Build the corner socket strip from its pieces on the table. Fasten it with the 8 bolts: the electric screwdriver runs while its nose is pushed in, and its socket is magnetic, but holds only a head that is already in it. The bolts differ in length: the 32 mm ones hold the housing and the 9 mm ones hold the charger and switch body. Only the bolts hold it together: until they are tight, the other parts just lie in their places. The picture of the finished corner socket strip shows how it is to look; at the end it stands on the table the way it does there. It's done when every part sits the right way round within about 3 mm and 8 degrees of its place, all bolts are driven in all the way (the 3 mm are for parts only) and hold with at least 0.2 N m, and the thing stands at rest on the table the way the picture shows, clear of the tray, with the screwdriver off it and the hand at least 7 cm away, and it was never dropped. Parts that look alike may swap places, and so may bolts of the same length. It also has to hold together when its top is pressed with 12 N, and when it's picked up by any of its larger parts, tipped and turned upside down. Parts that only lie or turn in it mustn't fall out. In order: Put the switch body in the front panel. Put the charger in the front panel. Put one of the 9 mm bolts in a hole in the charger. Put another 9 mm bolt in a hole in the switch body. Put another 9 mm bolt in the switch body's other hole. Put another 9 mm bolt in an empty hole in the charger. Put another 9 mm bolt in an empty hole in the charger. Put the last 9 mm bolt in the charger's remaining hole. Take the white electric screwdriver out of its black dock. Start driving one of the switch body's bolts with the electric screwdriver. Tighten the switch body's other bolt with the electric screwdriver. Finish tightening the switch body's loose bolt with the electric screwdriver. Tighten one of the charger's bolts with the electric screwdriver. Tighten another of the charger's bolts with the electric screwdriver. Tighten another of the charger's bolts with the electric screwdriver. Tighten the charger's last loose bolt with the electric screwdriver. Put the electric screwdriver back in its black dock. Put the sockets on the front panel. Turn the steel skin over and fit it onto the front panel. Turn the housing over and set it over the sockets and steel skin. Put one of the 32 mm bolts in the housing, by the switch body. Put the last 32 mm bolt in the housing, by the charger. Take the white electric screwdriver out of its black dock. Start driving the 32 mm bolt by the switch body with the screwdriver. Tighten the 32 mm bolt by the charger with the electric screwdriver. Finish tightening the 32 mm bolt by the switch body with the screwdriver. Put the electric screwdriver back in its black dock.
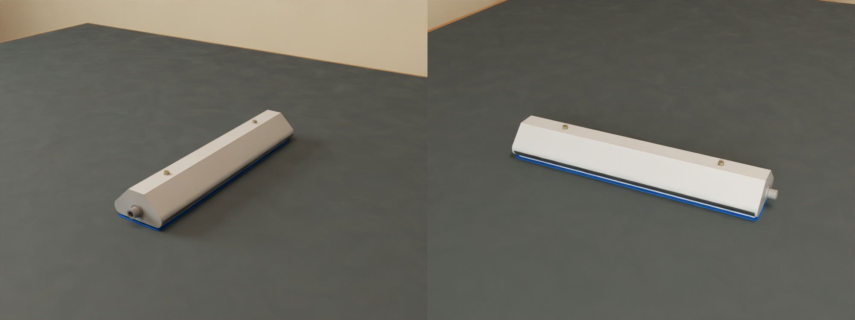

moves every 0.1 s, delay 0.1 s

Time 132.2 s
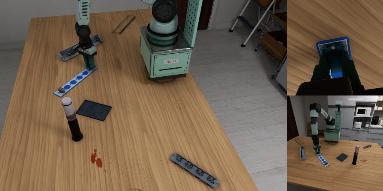C545 R427712526504600498584496447024e449576534

hold
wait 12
R499501500
hold
R499500500500500500515
R499500500500500500509
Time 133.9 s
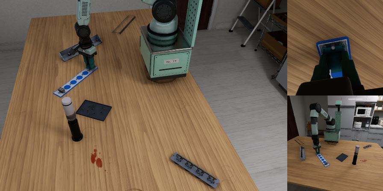C545 R427712526504600499584496447024e449576534

hold
hold
hold
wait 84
R500499500
R499492499
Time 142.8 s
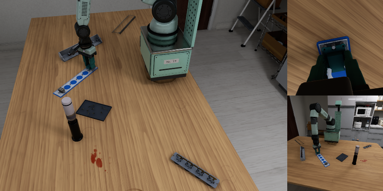C545 R426712526504600499584496447033e449576534

R499484497500499501480
R498481494501495502500
R496482490502490502500
R496488486503486503500
R497494483504484503500
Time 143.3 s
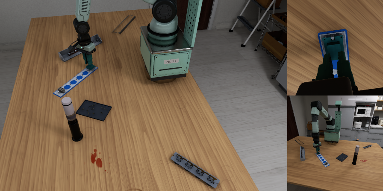C545 R425705523501600500588499453013e452570531

R497497483504482504500
R495497484503482504500
R495496485503483504500
R495496484504483504500
R496496483504482504500
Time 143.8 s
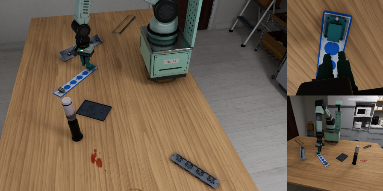C545 R423702515494600506598507483013e454567518

R496497483504482504500
R496497482504482504500
R495498481503483504500
R496498481503483504500
R498498481504483504500
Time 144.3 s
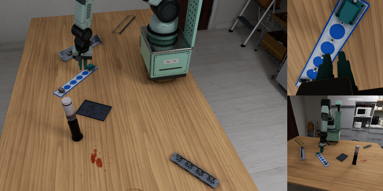C545 R421701505484598509597515517013e458566503

R498497481504483504500
R498498482504483504500
R499498482504483504500
R499499481503483504500
R499500481503482504500
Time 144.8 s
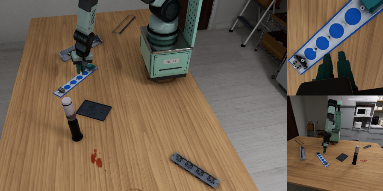C545 R419700495474596509586519548013e465567487

R500500480504482504500e519509465
R500499481504483504500
R500498481503483504500
R500498481503483504500e522511469
R501499480504483504500
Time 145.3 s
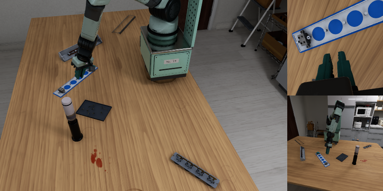C545 R419699485465593505564521574013e474571470

R502501480504483504500
R502502479504482504500
R502502479503483504500
R503501479503483504500
R504501480504482504500
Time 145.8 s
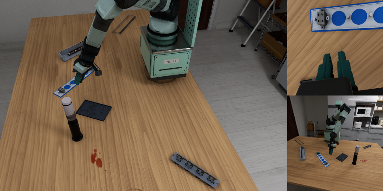C545 R420700474458591498536518592013e485578456

R504502479504482504500
R503503479503483504500e522518481
R503502479503483504500
R505502479503482504500
R505502480503483504500
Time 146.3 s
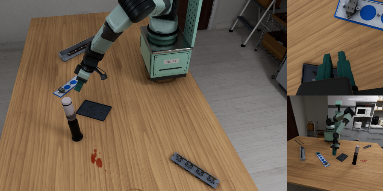C545 R422700463453588490503513599013e496586446

R506503480504483504500
R507503478504482505500e521518487
R507503479503483504500
R507504479503483504500e518517490
R506503481503485504500
